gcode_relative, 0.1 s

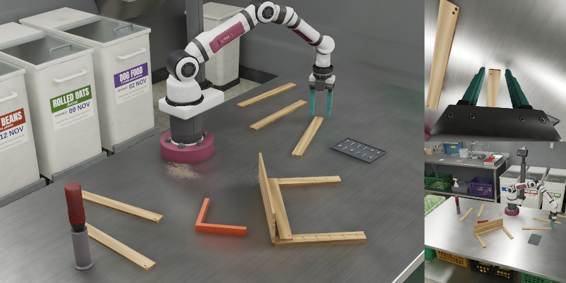R 191 469 24, -1 0 -100, 94 34 0, 46. Camera 1293 -1259 952, -61 65 -45, 74 67 -3

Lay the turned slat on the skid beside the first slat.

G91 G1 X7.6 Y-17.2 Z5.3
